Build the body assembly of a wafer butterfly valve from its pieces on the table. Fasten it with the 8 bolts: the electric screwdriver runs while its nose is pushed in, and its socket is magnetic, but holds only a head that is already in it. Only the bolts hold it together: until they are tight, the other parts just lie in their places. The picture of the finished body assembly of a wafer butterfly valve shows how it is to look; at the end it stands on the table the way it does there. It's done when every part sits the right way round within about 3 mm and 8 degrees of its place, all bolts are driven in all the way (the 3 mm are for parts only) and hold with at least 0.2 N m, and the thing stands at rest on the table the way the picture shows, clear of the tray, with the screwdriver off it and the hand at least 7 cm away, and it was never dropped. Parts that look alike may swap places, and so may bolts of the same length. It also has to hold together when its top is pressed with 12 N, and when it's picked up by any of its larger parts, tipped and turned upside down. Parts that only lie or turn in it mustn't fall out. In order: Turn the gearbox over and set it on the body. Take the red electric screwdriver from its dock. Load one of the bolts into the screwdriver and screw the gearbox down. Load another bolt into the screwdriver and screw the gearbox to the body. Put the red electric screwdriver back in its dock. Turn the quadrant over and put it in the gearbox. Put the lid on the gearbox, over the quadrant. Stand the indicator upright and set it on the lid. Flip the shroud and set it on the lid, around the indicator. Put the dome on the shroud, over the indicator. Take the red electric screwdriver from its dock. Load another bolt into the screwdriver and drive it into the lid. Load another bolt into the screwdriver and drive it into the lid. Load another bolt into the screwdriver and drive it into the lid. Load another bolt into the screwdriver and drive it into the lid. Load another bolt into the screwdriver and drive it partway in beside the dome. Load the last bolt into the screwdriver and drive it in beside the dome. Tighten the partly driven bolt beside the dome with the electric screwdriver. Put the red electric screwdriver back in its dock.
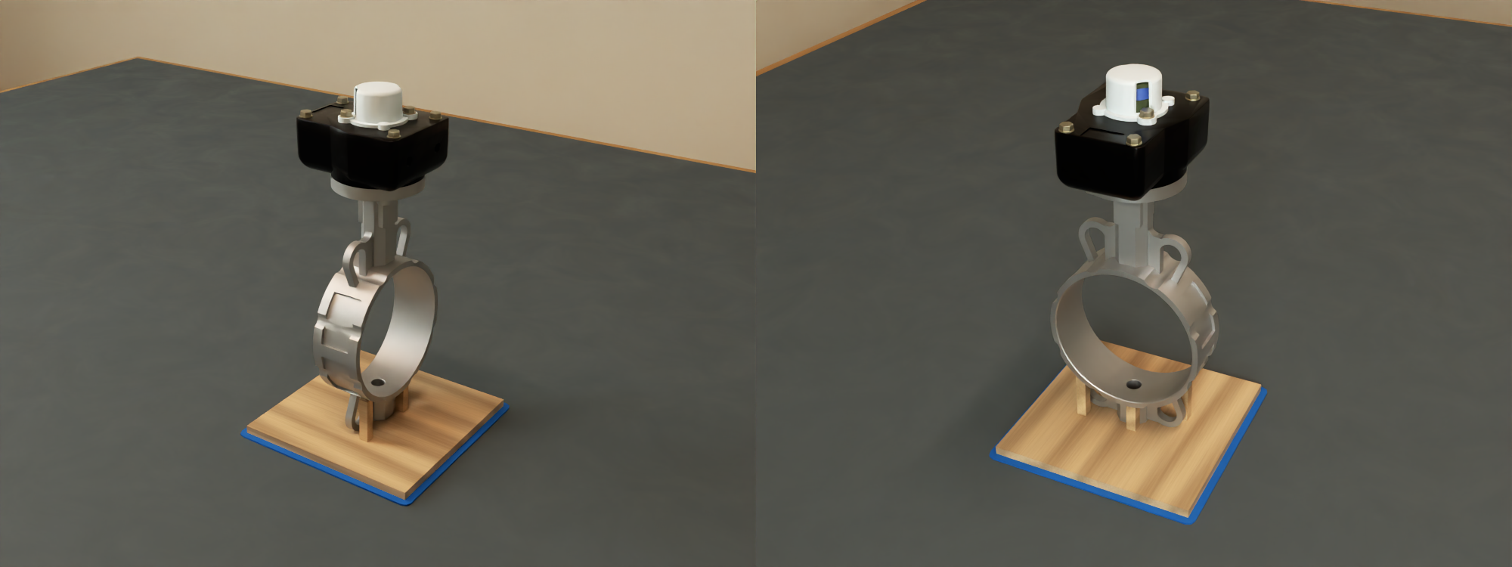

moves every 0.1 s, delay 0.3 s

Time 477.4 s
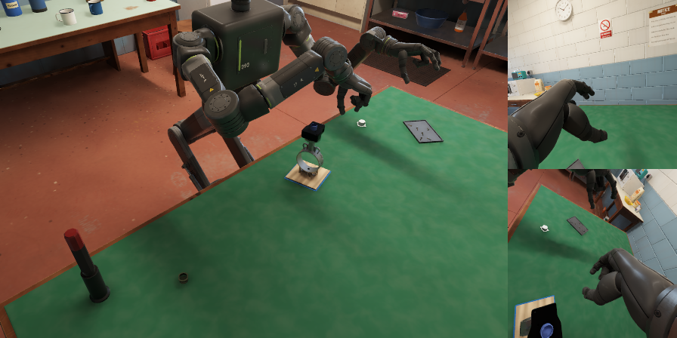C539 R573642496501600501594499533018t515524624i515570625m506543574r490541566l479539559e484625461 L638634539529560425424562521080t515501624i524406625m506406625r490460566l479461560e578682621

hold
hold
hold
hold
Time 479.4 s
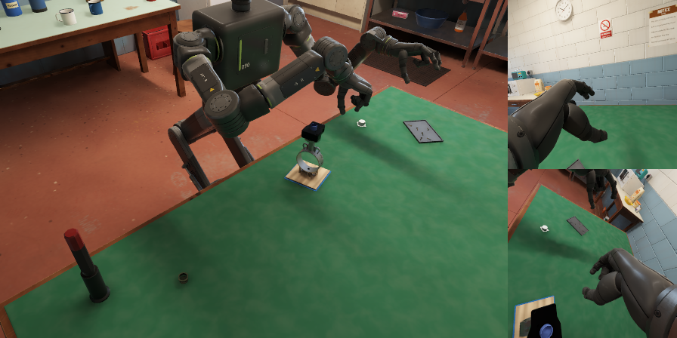C539 R573642496501600501594499533018t515524624i515570625m506543574r490541566l479539559e484625461 L638633539529560425425562521080t515501624i524406625m506406625r490460566l479461560e578682621

R468503471498510502500
R463510468498512502500
R463514468498514502500
R464516467497515502500
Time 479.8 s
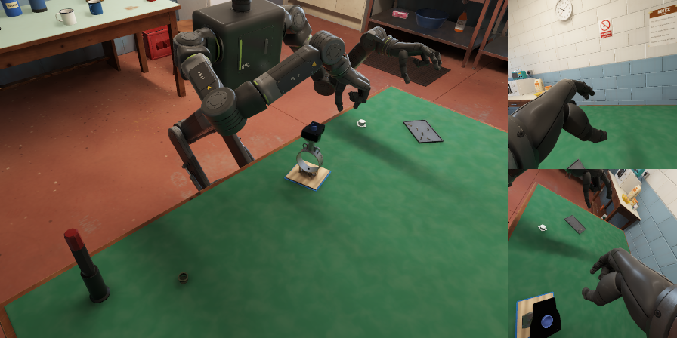C539 R570638494501600500595499531020t515522624i515571625m506544574r490541566l479539559e480622459 L638633539529560425425562521080t515501624i524406625m506406625r490460566l479461560e578682621

R465517468497515502500
R465517468497516503500
R465516469497516503500e462500498
R466515469496517503500
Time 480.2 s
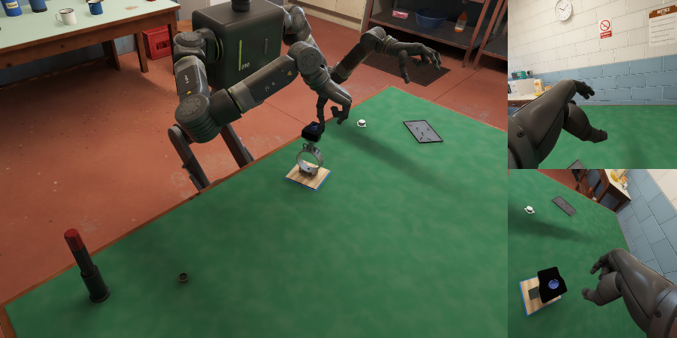C539 R555643479498600497599503510020t515522624i515571625m506544574r490541566l479539559e464625455 L638633539529560425425562521080t515501624i524406625m506406625r490460566l479461560e578682621

R467514470496517503500
R468514470496517503500
R467515470496518503500
R467516470496518503500
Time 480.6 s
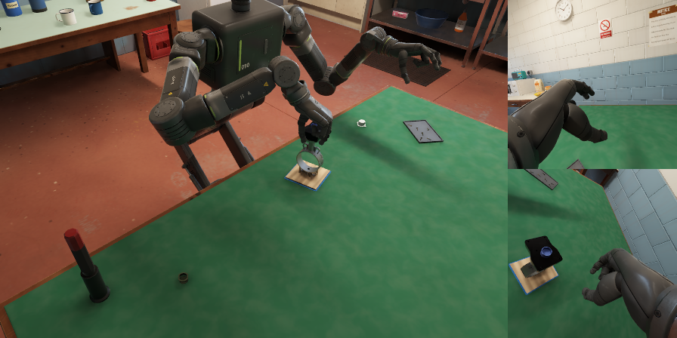C539 R541650465493600494599506487020t515522624i515571625m506544574r490541566l479539559e448626454 L638633539529560425425562521080t515501624i524406625m506406625r490460566l479461560e578682621

R467515470496518503500
R468515470497518503500
R468515470496519503500
R468515471496518503500
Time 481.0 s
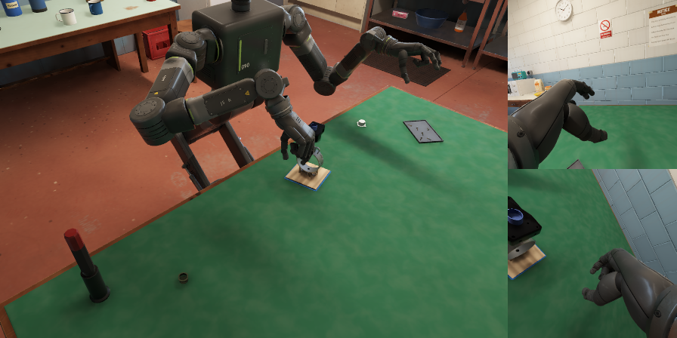C539 R528657452487599491592509463020t515522624i515571625m506544574r490541566l479539559e436627455 L638633539529560425425562521080t515501624i524406625m506406625r490460566l479461560e578682621

R468514470496518503500
R468515470496518503500e483497506
R468515470496519503500
R468516471496518503500
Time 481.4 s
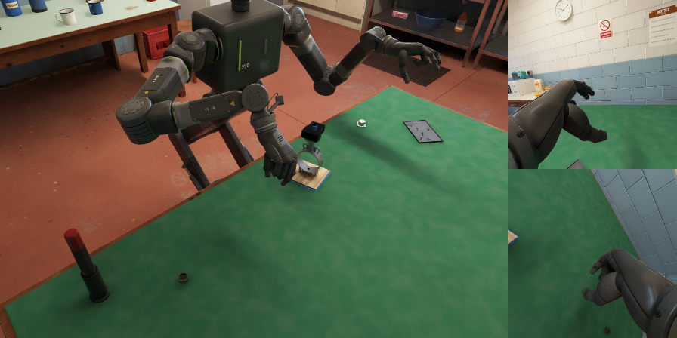C539 R514663440481598490579510440020t515522624i515571625m506544574r490541566l479539559e427627458 L638633539529560425425562521080t515501624i524406625m506406625r490460566l479461560e578682621

R468516471496518503500
R467515470496518502500
R467516469496517502500
R466516469497517503500
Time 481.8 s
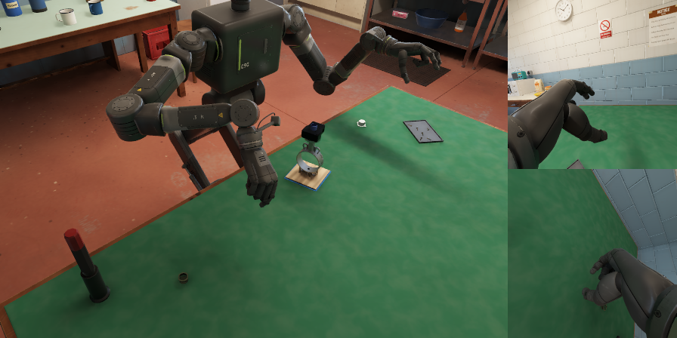C539 R501670427475596491561509421020t515522624i515571625m506544574r490541566l479539559e420627460 L638633539529560425425562521080t515501624i524406625m506406625r490460566l479461560e578682621

R466516468497516503500
R466515468496516503500
R467515468496515502500
R466516468496515502500e499500500 L500499501
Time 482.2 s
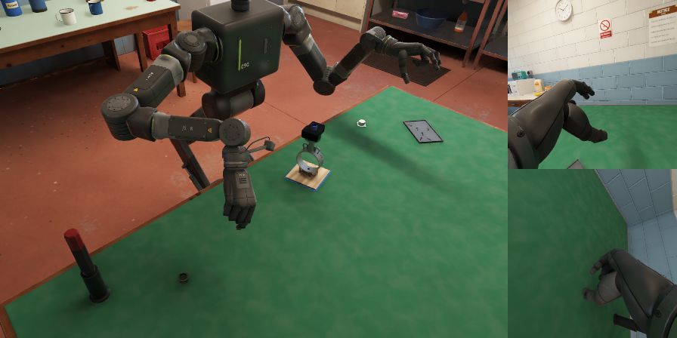C539 R490676416470595493543507410020t515522624i515571625m506544574r490541566l479539559e416628462 L638633539529560425425562521080t515501624i524406625m506406625r490460566l479461560e578682621

R467516469497513502500
R469515471497512502500
R474515477498509502500
R478516483498507501500
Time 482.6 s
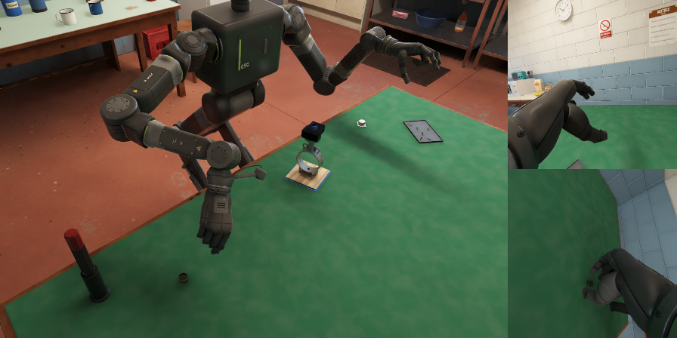C539 R474684401465594497519503402020t515522624i515571625m506544574r490541566l479539559e415629462 L638633539529560425425562521080t515501624i524406625m506406625r490460566l479461560e578682621

R484515490498505501500
R490514496
R495510500
R498504500
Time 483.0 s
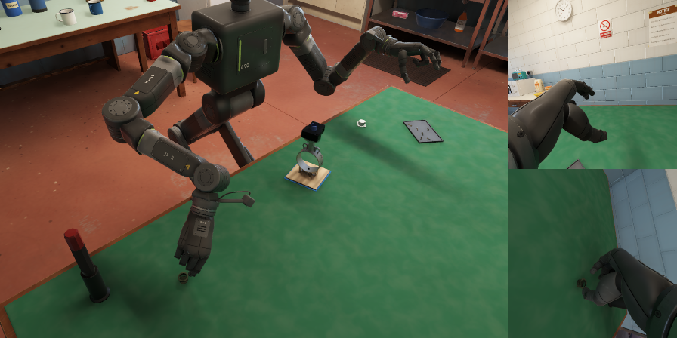C539 R463690391463593499505501400020t515522624i515571625m506544574r490541566l479539559e416630462 L638633539529560425425562521080t515501624i524406625m506406625r490460566l479461560e578682621

hold
R500499501
hold
hold
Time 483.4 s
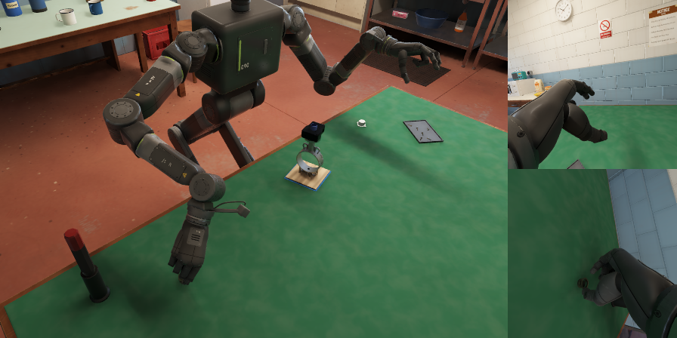C539 R460695389462593499502500400020t515522624i515571625m506544574r490541566l479539559e416632463 L638633539529560425425562521080t515501624i524406625m506406625r490460566l479461560e578682621

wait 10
R499502501
R496509502
R494514502501499500500
R494512502
R496508501
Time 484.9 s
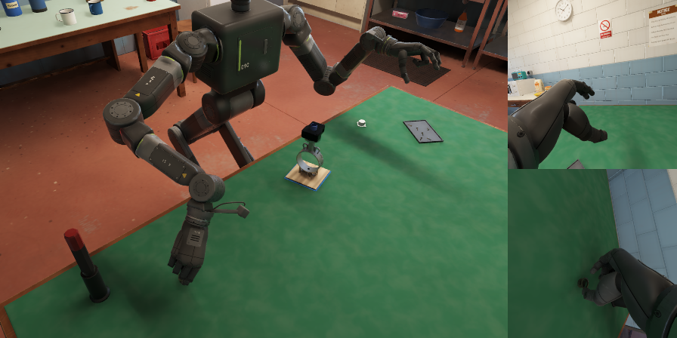C539 R460695389462593499502500400020t515522624i515571625m506544574r490541566l479539559e416632463 L638633539529560425425562521080t515501624i524406625m506406625r490460566l479461560e578682621

R498505501
R499502501
R499500501
hold
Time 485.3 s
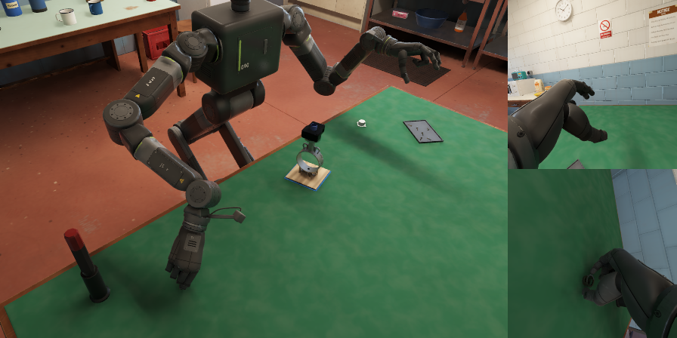C539 R457701390462593500503501400020t515522624i515571625m506544574r490541566l479539559e415633463 L638633539529560425425562521080t515501624i524406625m506406625r490460566l479461560e578682621

hold
Rt500504500i500496500
Rm500500499
Rt500505499i500495499m500500497r500500497l500500498
Rt500505499i501494499
R500500501m500500497r500500497l501500497
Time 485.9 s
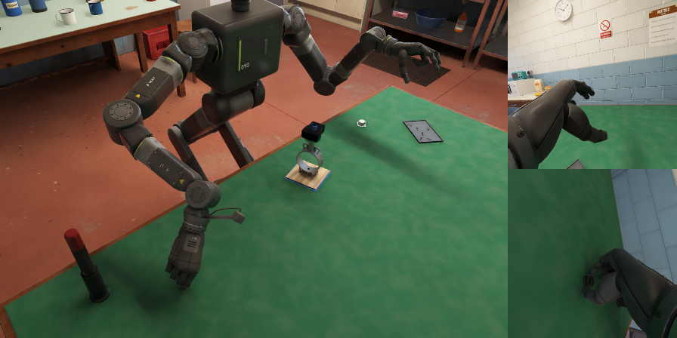C539 R457701390463593499503501400018t515524624i515571625m506544574r490541566l479539559e415633463 L638633539529560425425562521080t515501624i524406625m506406625r490460566l479461560e578682621

Rm500500497r500500497
Rm500500497l500501498
Rt500501500i500497500r500501498
Rl500501499
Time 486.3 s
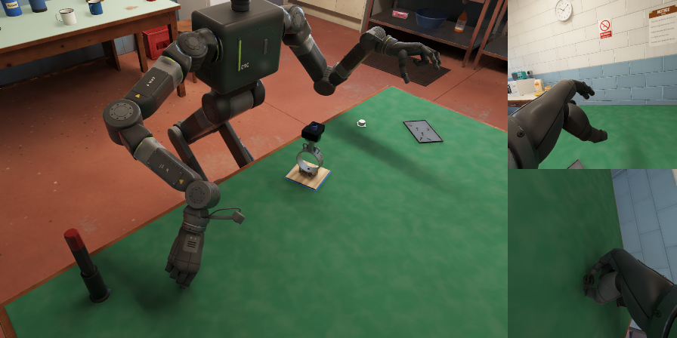C539 R457701390462593499503501400011t515529623i515567625m506544570r490541562l479539557e415633463 L638633539529560425425562521080t515501624i524406625m506406625r490460566l479461560e578682621

Rt500502500m500500499
R500498501i500496499l500500499
R500494501t500502500
R500488501t500503500
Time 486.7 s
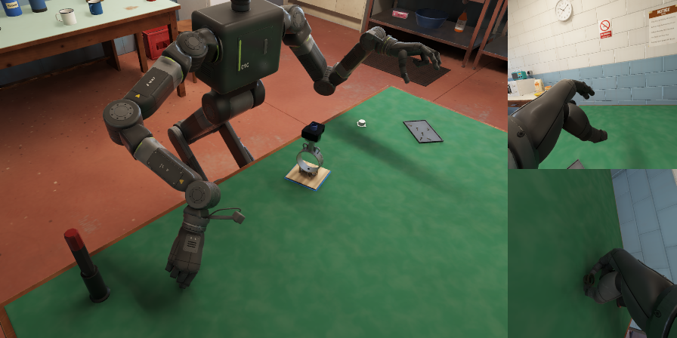C539 R457701390462593499503501400010t515530623i515566625m506544568r490542560l479540555e415633463 L638633539529560425425562521080t515501624i524406625m506406625r490460566l479461560e578682621

R501483501
R501483501
R500486501i501497500
R500490500t500503499
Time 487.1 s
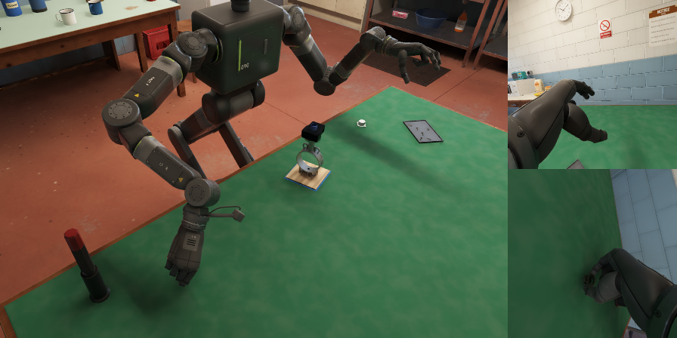C539 R457699390462593500503501400009t515530624i515565625m506544567r490542560l479540554e415632463 L638633539529560425425562521080t515501624i524406625m506406625r490460566l479461560e578682621

hold
Rt500504499i500496499
R500499501
hold
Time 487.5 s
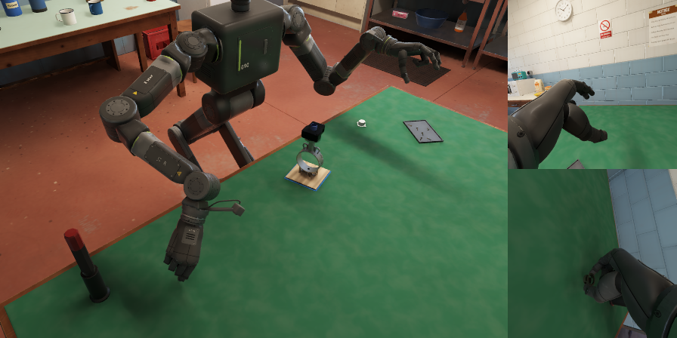C539 R457694390462593500503501400008t515531624i516565625m506544567r490542560l479540554e414631464 L638633539529560425425562521080t515501624i524406625m506406625r490460566l479461560e578682621

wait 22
Rt501504499
hold
Lt500499500m500501500
R501493502500500499500 L497499498500501500500t500493500i500506500m500506500
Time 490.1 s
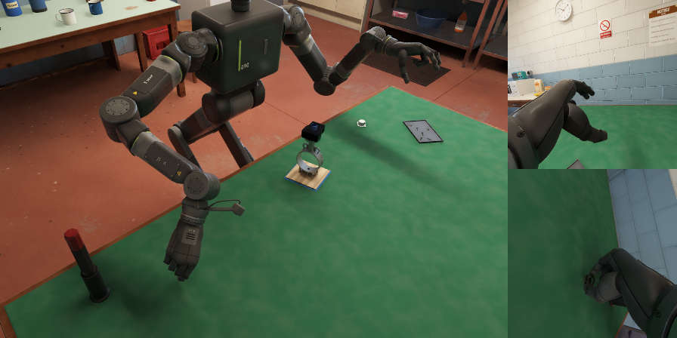C539 R457694390462593500503501400008t515531624i515565625m506544567r490542560l479540554e414631463 L638633539529560425425562521080t515501624i524406625m506406625r490460566l479461560e578682621

R503484503t500504499 L493499494500503500500t500488500i500511500m500512500
R509477506502501496500 L488498488499505500500t500488500i500512500m500512500
R516475512505501493500 L484497485499507501500t500488500i500511500m500512500
R523475518507502490500 L481497481498509501500t500489500i500512500m500512500
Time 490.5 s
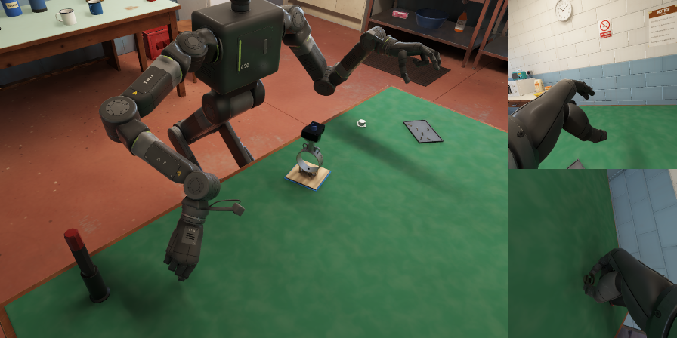C539 R457694390463593500503501400008t516531624i515565625m506544567r490542560l479540554e414630464 L637633539529560425425562521077t515499624i524407625m506408625r490460566l479461560e578682620

R527477521508502488500 L479497479498510501500t500490500i500511500m500507500
R529479522510502486500e501493498 L478497477498512501500t500497500i500505500m500505500
R529481522510502486500 L477496477498513501500t500498500i500503500m500503500
R529481521510502485500 L478496477498514502500t500501500m500501500
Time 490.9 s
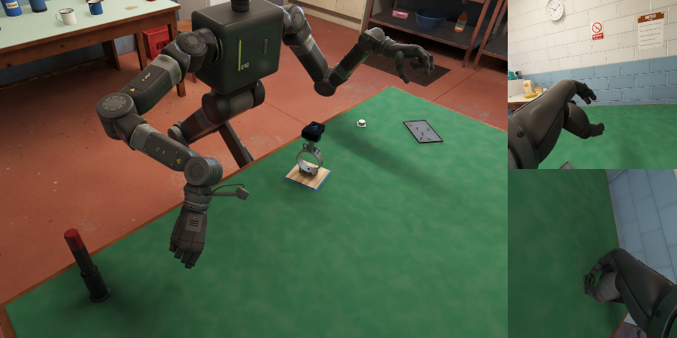C539 R463685394471596505502506400008t516531624i515565625m506544567r490542560l479540554e413628463 L631632532521559422427562527047t515484624i524422626m506423625r490460566l479461560e579682618

R528482521511502485500 L478497476498515502500t500491499i500506499m500504499r500500499l500500499
R527482519511502485500 L478496477498515501500t501481495i499510497m500509497r500500497l500500497
R526483519511502484500 L478497477498515501500t502476493i499511497m500511496l501500497
R525484519511503484500 L479496477498515501500t500505501i500495501m500497501r500500502l500500501
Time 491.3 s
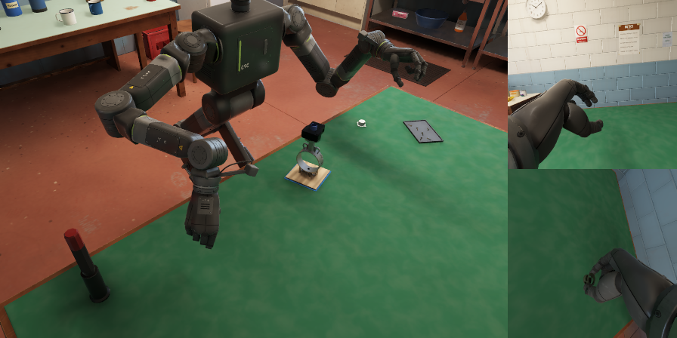C539 R476677404491598519502519402008t516531624i515565625m506544567r490542560l479540554e413626463 L621631522506557418431562538036t515480624i524429626m506429625r490460566l479461560e581681615

R525484519511503484500 L479496477498516502500r500500502l500500502
R526484519511502484500 L479496478497516502500r500500502
R525484519511502484500 L479496478497515502500t499506501r500500501l500500501
R525484519511502484500 L478497478498515502500
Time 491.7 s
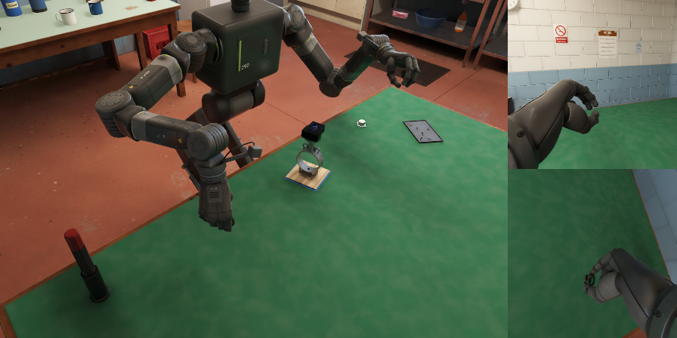C539 R487670412512593534504534406008t516531624i515565625m506544567r490542560l479540554e414626463 L612630512488556418440562551009t517461620i523438623m506437622r490460564l479461557e584678611

R524485519511502484500 L478496477498516501500e502494479
R524486519511502484500 L479497477497516501500
R525486519511503483500 L479496477497516501500
R525486520511503483500 L478497477498515502500
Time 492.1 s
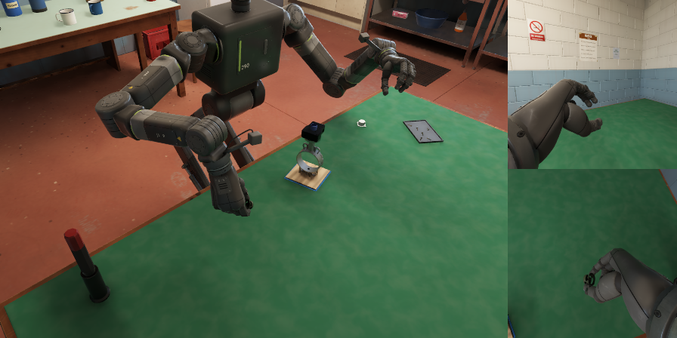C539 R498664420533582547510546412008t516531624i515565625m506544567r490542560l479540554e414626462 L602629502468552421450562561032t515477624i523429625m506429625r490460566l479461560e587676605

R526484520511503484500 L477496476498515502500
R526485520511502484500e499502501 L477497476498515501500
R526486521510502484500 L477497476498515501500
R526486521510502484500 L477497477498514502500
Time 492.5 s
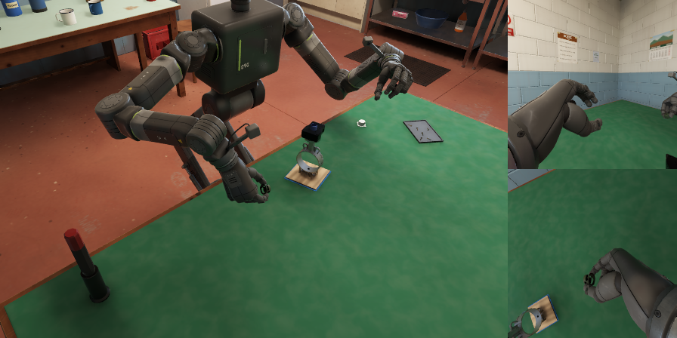C539 R509658428552564557519556420008t516531624i515565625m506544567r490542560l479540554e413628463 L593628492450549429464563569033t515477624i523429625m506429625r490460566l479461560e587673596

R527485522511502484500 L476497476498514502500
R528485522511502484500 L476498476498514501500e496489472
R529485522510503485500 L475499476498513501500e501485477
R529484522510503485500 L476500477498511501500e505483483
